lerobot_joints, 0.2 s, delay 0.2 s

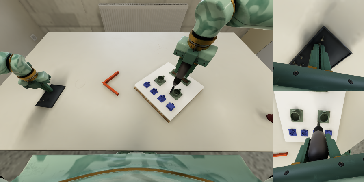R joints 117 46 -100 116 -112 105 -109, 453 -187 211, 0 0 -100, -57 -82 0, 34. L joints 101 68 -118 77 -104 73 8, 489 518 16, 0 0 -100, 36 -93 0, 2. Torso joints 252. Base. Head 0 58. Camera 172 0 512, 53 0 -85, 0 -100 0
{"right_j1.pos": 117.3, "right_j2.pos": 45.8, "right_j3.pos": -99.6, "right_j4.pos": 116.0, "right_j5.pos": -112.2, "right_j6.pos": 105.0, "right_j7.pos": -109.1, "right_grip.pos": 31, "left_j1.pos": 101.0, "left_j2.pos": 68.1, "left_j3.pos": -118.0, "left_j4.pos": 77.1, "left_j5.pos": -103.8, "left_j6.pos": 73.5, "left_j7.pos": 7.8, "left_grip.pos": 2, "t1.pos": 252.1, "forward.pos": 0.0, "left.pos": 0.0, "turn_left.pos": 0.0, "pan.pos": 0.0, "tilt.pos": 58.0}

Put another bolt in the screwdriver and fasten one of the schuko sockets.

{"right_j1.pos": 116.6, "right_j2.pos": 45.7, "right_j3.pos": -99.8, "right_j4.pos": 115.8, "right_j5.pos": -112.5, "right_j6.pos": 104.5, "right_j7.pos": -109.0, "right_grip.pos": 0, "left_j1.pos": 108.0, "left_j2.pos": 69.8, "left_j3.pos": -118.6, "left_j4.pos": 81.5, "left_j5.pos": -102.5, "left_j6.pos": 83.4, "left_j7.pos": -4.9, "left_grip.pos": 0, "t1.pos": 256.8, "forward.pos": 0.1, "left.pos": 0.1, "turn_left.pos": 0.0, "pan.pos": 0.0, "tilt.pos": 58.0}
